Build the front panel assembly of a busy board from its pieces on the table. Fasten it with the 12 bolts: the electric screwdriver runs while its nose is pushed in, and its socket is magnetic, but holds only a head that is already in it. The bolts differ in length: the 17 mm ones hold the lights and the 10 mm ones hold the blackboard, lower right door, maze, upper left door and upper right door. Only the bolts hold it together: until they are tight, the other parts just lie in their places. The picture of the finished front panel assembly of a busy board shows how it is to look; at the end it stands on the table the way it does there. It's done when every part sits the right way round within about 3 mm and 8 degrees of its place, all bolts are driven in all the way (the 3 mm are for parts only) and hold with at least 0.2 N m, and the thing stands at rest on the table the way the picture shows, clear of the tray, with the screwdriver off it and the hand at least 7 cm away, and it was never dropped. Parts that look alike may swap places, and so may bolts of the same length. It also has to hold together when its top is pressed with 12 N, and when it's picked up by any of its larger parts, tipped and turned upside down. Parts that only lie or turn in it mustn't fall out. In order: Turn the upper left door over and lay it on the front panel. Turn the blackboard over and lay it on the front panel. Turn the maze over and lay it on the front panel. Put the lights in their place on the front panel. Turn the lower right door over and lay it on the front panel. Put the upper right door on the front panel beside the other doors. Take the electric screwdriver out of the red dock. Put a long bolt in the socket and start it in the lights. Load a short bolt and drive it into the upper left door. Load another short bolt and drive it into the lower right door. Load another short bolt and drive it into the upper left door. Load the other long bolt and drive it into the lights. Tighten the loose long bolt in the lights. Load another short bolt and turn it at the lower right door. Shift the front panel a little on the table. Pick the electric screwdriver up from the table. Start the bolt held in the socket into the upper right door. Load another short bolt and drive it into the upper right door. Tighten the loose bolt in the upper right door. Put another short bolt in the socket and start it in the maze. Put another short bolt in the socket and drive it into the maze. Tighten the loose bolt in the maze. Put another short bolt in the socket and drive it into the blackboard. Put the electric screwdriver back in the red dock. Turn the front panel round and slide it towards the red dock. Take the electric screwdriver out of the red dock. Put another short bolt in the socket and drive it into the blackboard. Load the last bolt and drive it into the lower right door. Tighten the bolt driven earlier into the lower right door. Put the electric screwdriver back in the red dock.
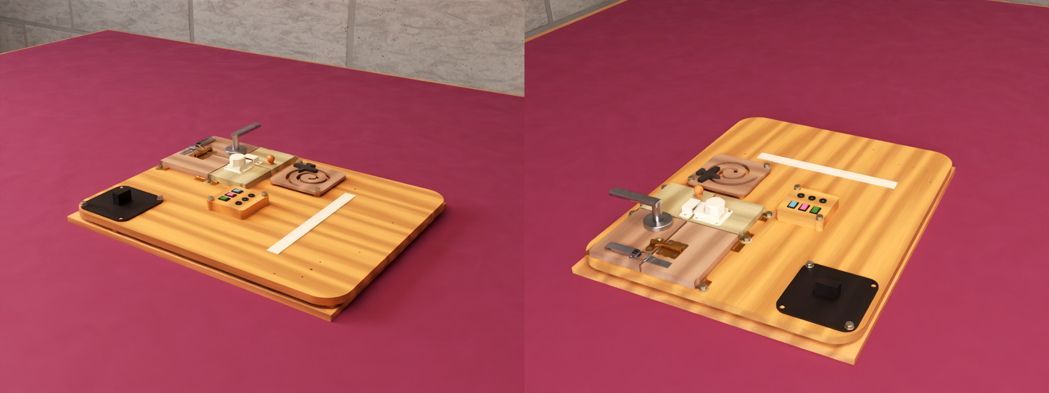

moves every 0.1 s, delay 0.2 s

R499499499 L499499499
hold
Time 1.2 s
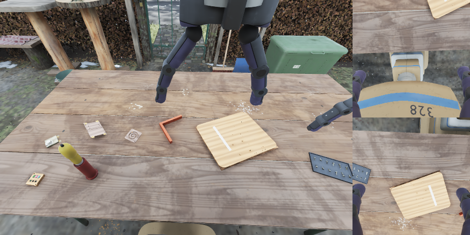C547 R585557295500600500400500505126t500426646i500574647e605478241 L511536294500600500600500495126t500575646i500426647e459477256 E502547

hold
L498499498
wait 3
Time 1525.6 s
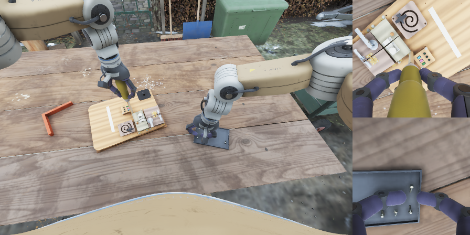C557 R522643319489599503404489525013t500485630i500514631e575546304 L448611347498600498402498520021t500518644i500480646e421528305 E500557

L500499498t500489497i500518494
L500497498t500492498i500513496
L500497498t500494499i500510497
L500496498t500496499i500508498e504495500
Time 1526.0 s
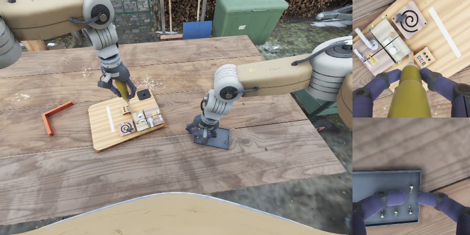C557 R522643319489599503404489525013t500485630i500514631e575546304 L448610347498600498402498520022t500519645i500480646e421528305 E500557

Lt500496499i500506498
Lt500497499i500505499
L500499498499500500500i500504499e508498500
Lt500498499i500503499
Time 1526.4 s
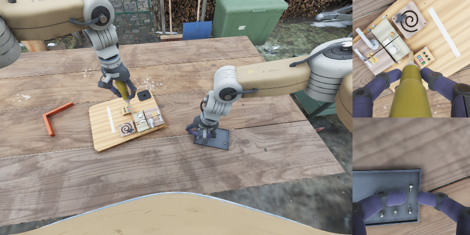C557 R522645319489599503404489525013t500485630i500514631e575547303 L448611347498600497402499519024t500520646i500479647e421528305 E500557

L500498499499500501500
L500499498499500501500i500503499e512498500
hold
L500500497499500500500i500502499
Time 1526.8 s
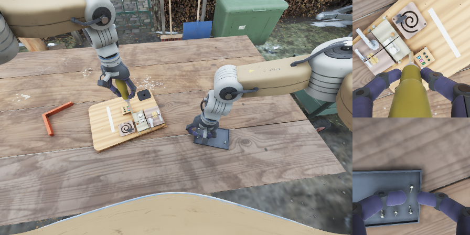C557 R522644319489599503404489525013t500485630i500514631e575546304 L448610347498600496402499519025t500521646i500479647e423526305 E500557

Le506500500
L500500498t500498500
L500501498
Le504500500
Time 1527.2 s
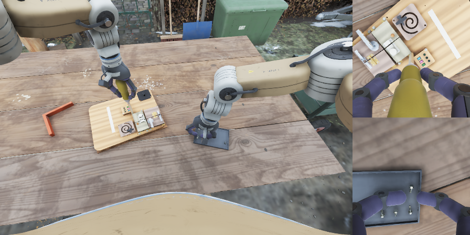C557 R522644319489599503404489525013t500485630i500514631e575547304 L448611347497600495402498520025t500520646i500479646e425525305 E500557

L499501498
Li500502500
L500500498
hold
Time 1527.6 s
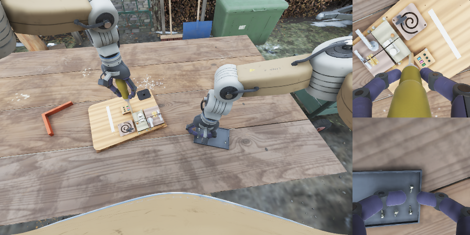C557 R522643319489599503404489525013t500485630i500514631e575546304 L448610347497600495402498520025t500520646i500479646e425523305 E500557

hold
hold
hold
hold
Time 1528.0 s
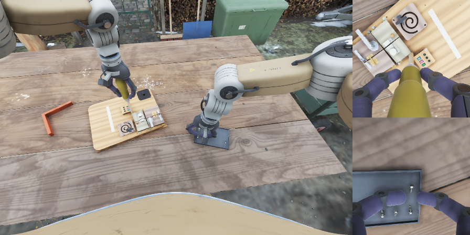C557 R522643319489599503404489525013t500485630i500514631e575546304 L448610347497600495402498520025t500520646i500478647e425523305 E500557

hold
hold
hold
hold
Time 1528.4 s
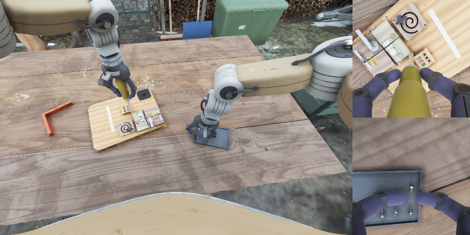C557 R522643319489599503404489525013t500485630i500514631e575546304 L448610347497600495402498520025t500520646i500478647e425523305 E500557

hold
hold
hold
hold
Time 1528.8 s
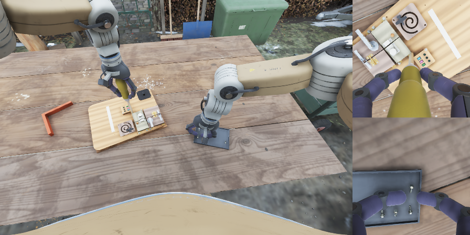C557 R522643319489599503404489525013t500485630i500514631e575546304 L448610347497600495402498520025t500520646i500478647e425523305 E500557

hold
hold
hold
hold
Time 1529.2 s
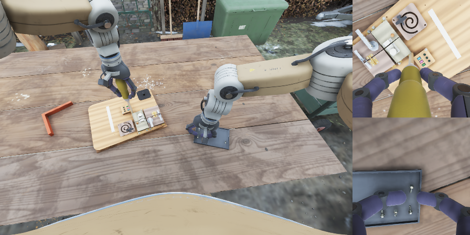C557 R522643319489599503404489525013t500485630i500514631e575546304 L448610347497600495402498520025t500520646i500478647e425523305 E500557

hold
hold
hold
hold
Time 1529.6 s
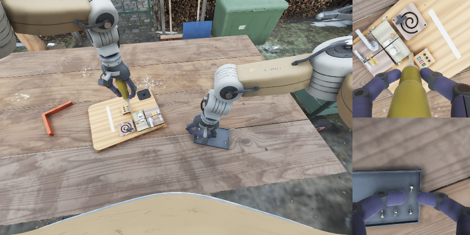C557 R522643319489599503404489525013t500485630i500514631e575546304 L448610347497600495402498520025t500520646i500478647e425523305 E500557

hold
hold
hold
hold
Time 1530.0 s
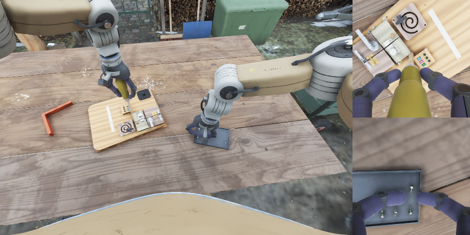C557 R522643319489599503404489525013t500485630i500514631e575546304 L448610347497600495402498520025t500520646i500478647e425523305 E500557

hold
hold
L500501498t500499500i500502500
Li500501500
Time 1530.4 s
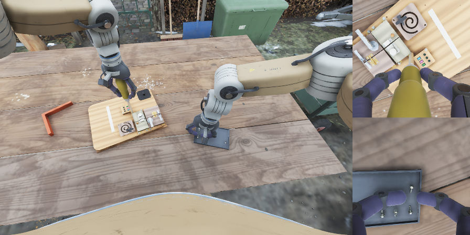C557 R522643319489599503404489525013t500485630i500514631e575546304 L448610347497600495402498520025t500520646i500478647e425523305 E500557

Lt500501500i500499500
Lt500503500i500497500
hold
hold
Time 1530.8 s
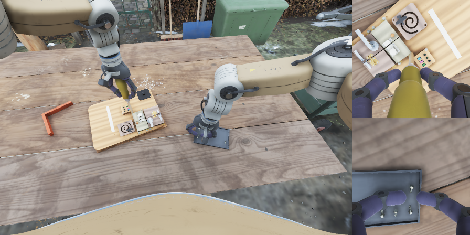C557 R522643319489599503404489525013t500485630i500514631e575546304 L448610347497600495402498520026t500521646i500478647e425523305 E500557

Lt500504500i500498500
L499500498501500500500
L499500498502500500500t500504500i500498500
L500500499502500500500i500498500
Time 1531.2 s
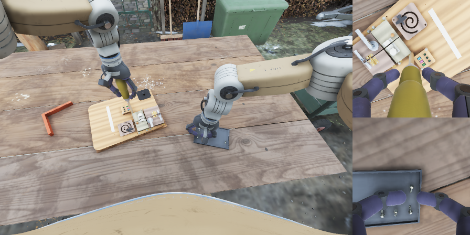C557 R522643319489599503404489525013t500485630i500514631e575546304 L448610347497600495402498520032t500524646i500475647e425523305 E500557

L500500500502500500500
L500500499502500499500
hold
hold
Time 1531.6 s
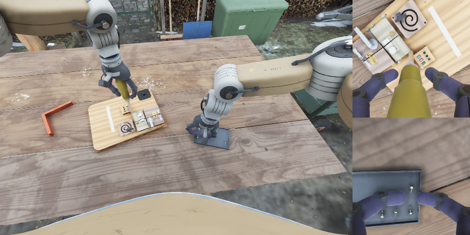C557 R522643319489599503404489525013t500485630i500514631e575546304 L448610348497600497402498520038t500528646i500473647e424523305 E500557

Lt500498500i500502500
Lt500494500i500506500
hold
Lt500494500i500506500
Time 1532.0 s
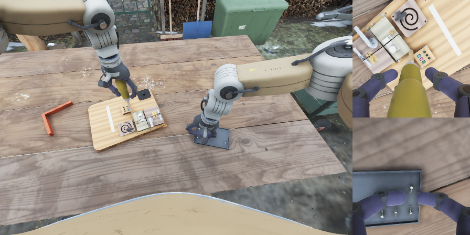C557 R522643319489599503404489525013t500485630i500514631e575546304 L448610348498600499402498520038t500528646i500473647e422523305 E500557

Lt500494500i500506500
Lt500494500i500501500
Lt500492497i500513496
Lt500481491i500530486
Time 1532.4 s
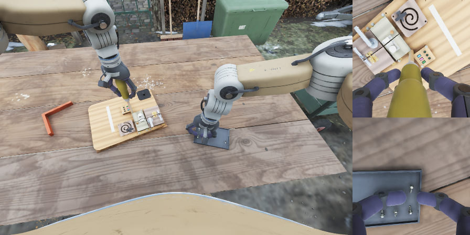C557 R522643319489599503404489525013t500485630i500514631e575546304 L448610348498600498402499520027t500521647i500478647e422523305 E500557

Lt500471484i500544474
Lt500469483i500544472
Lt500469483i500545472
hold
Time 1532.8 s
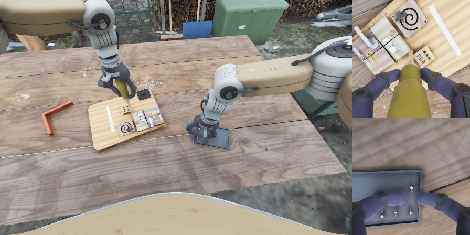C557 R522643319489599503404489525013t500485630i500514631e575546304 L448610348498600498402498520023t500519646i500480647e422523305 E500557

hold
hold
hold
hold
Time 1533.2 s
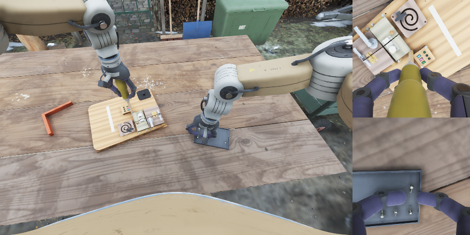C557 R522643319489599503404489525013t500485630i500514631e575546304 L448611348498600498402498520022t500518646i500480646e422523305 E500557

hold
hold
hold
hold
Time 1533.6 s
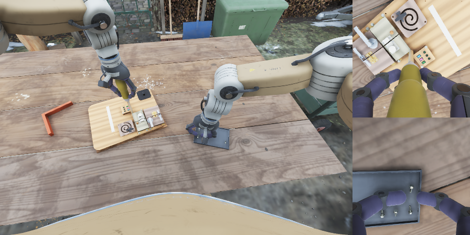C557 R522643319489599503404489525013t500485630i500514631e575546304 L448611348498600498402498520022t500518646i500480646e422523305 E500557

hold
hold
hold
hold
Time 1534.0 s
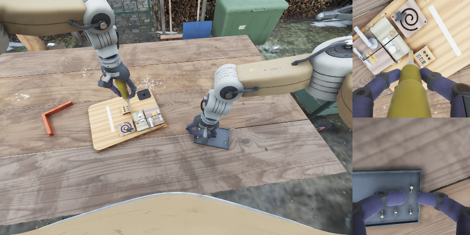C557 R522643319489599503404489525013t500485630i500514631e575546304 L448611348498600498402498520022t500518646i500480646e422523305 E500557

hold
hold
hold
hold
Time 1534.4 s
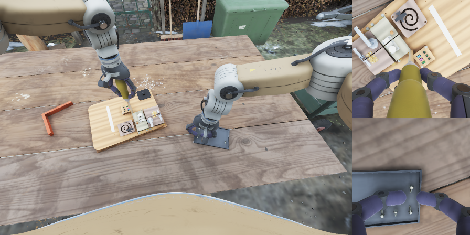C557 R522643319489599503404489525013t500485630i500514631e575546304 L448611348498600498402498520022t500518646i500480646e422523305 E500557

hold
hold
hold
hold
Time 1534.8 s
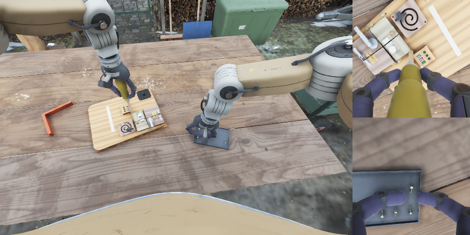C557 R522643319489599503404489525013t500485630i500514631e575546304 L448611348498600498402498520022t500518646i500480646e422523305 E500557

hold
hold
hold
hold
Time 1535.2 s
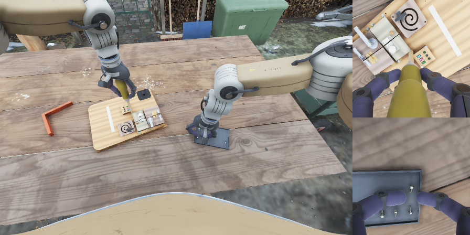C557 R522643319489599503404489525013t500485630i500514631e575546304 L448611348498600498402498520022t500518646i500480646e422523305 E500557

hold
hold
hold
hold
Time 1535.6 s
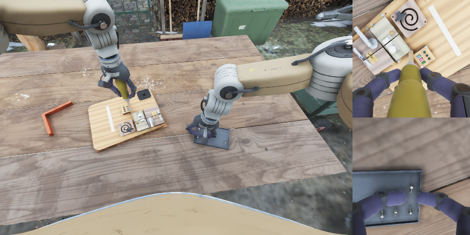C557 R522643319489599503404489525013t500485630i500514631e575546304 L448611348498600498402498520022t500518646i500480646e422523305 E500557

L500499499
L500497498
L501491498
L501483499
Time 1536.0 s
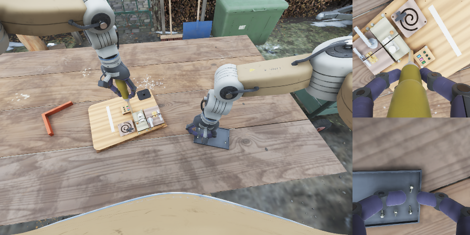C557 R522643319489599503404489525013t500485630i500514631e575546304 L448610348498600498402498520022t500518646i500480646e422523305 E500557

L505480501
L512482504501500500500
L517490506501500499500
L518502507501500499500
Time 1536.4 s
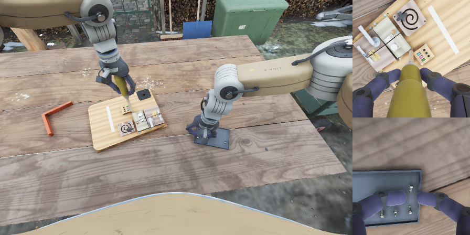C557 R522643319489599503404489525013t500485630i500514631e575546303 L448606348498600498402499520022t500518646i500480647e423520304 E500557

L515508506
L509508503
L503505499
L500501497501500500500
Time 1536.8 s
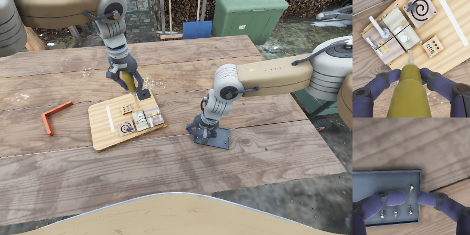C557 R522643319489599503404489525013t500485630i500514631e575546304 L455605352499600499402499520022t500518646i500480647e432522304 E500557

hold
L500498498
hold
hold
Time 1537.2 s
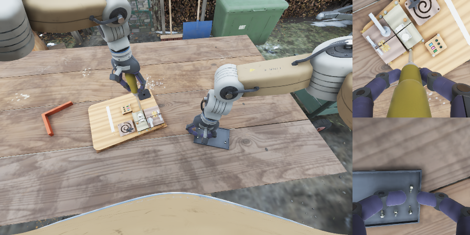C557 R522643319489599503404489525013t500485630i500514631e575546304 L457607352499600500402499520022t500518646i500480647e433523304 E500557

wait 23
Lt500470484
hold
hold
L500499497
L500500496
L500501495
L500501495
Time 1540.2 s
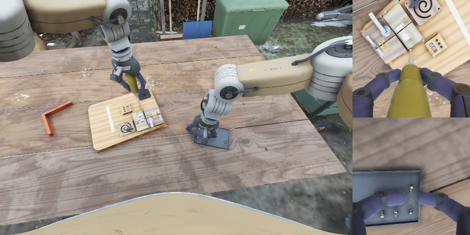C557 R522643319489599503404489525013t500485630i500514631e575546304 L457608352499600500402499520022t500518646i500480647e433523304 E500557

L500500496
L500499497
L500500497
hold
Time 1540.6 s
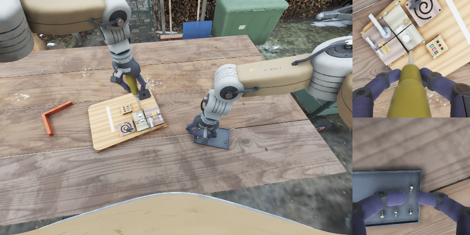C557 R522643319489599503404489525013t500485630i500514631e575546304 L457609351499600500402499520022t500518646i500480647e432524305 E500557

L500500498
L500498498
hold
hold
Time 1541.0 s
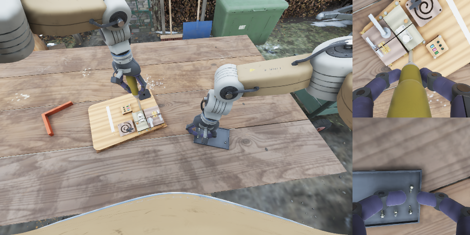C557 R522643319489599503404489525013t500485630i500514631e575546304 L457609351499600500402499520022t500518646i500480646e432524305 E500557

hold
hold
hold
hold
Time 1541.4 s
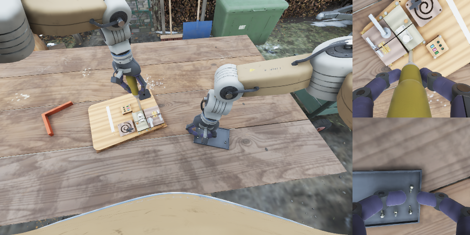C557 R522643319489599503404489525013t500485630i500514631e575546304 L457609351499600500402499520022t500518646i500480647e432524305 E500557

hold
L499498498
L498499498
L498499498
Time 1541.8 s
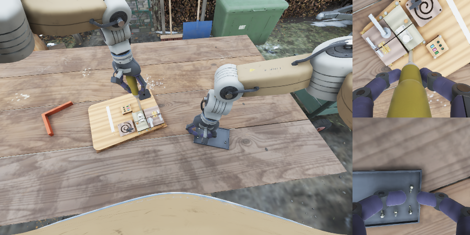C557 R522643319489599503404489525013t500485630i500514631e575546304 L457609351499600500402499520022t500518646i500480647e432524305 E500557

L498499497
L499500496
L500499496
L501499496
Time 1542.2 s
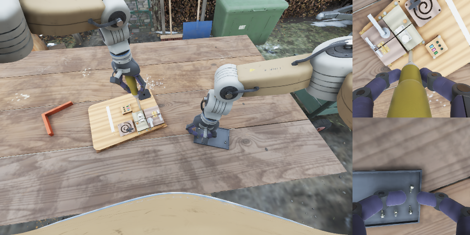C557 R522643319489599503404489525013t500485630i500514631e575546304 L457609351499600500402499520022t500518646i500480646e431524305 E500557

hold
L501499497
L501499498
L501499499
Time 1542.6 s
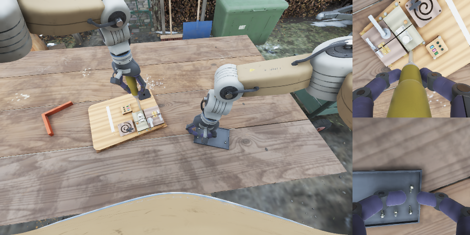C557 R522643319489599503404489525013t500485630i500514631e575546304 L457609351499600500402499520022t500519646i500480646e431524305 E500557

L500499500
L499499499
L498499498
hold
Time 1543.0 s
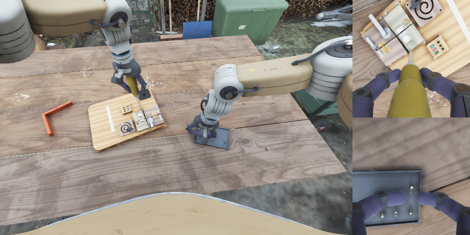C557 R522643319489599503404489525013t500485630i500514631e575546304 L457609351499600500402499520022t500518646i500480646e432524305 E500557

L499499497
L500499497501506500500
L500499498501514500500
L499499498500518500500
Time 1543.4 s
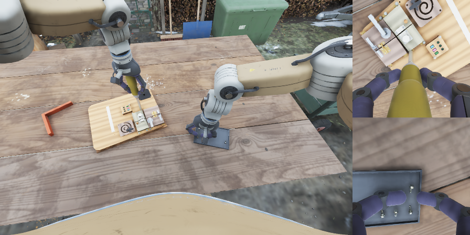C557 R522643319489599503404489525013t500485630i500514631e575546304 L457609351500600500402500521022t500518646i500480646e432524305 E500557

L499498498500519500500
L499499498500519500500
L499499498500519500500
L500499498500519500500
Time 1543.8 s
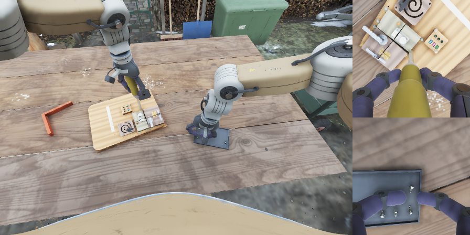C557 R522643319489599503404489525013t500485630i500514631e575546304 L457609351500600500409500542022t500519646i500480646e431523305 E500557

L500498498500519500500
L500499499501519500500
L500499499501518500500
L499498498500519500500
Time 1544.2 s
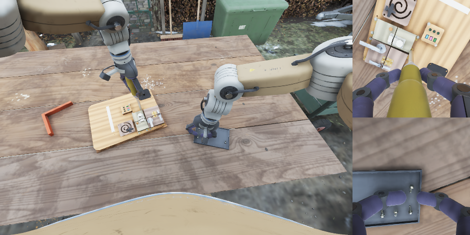C557 R522643319489599503404489525013t500485630i500514631e575546304 L457609351500600500425500567022t500519646i500480646e431521304 E500557

L500499498500519500500
L500499499500518500500
L500499499500518500500
L500499499500519500500
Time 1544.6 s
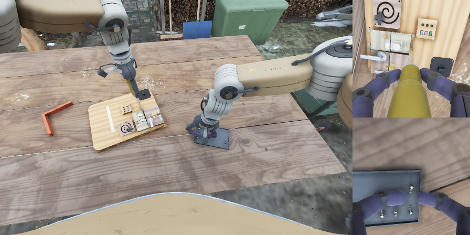C557 R522643319489599503404489525013t500485630i500514631e575546304 L457609352500600501450500587022t500519646i500480646e432520304 E500557

L499499498500519500500
L500498498501513499500
L500498498501505500500
L500498498500501500500
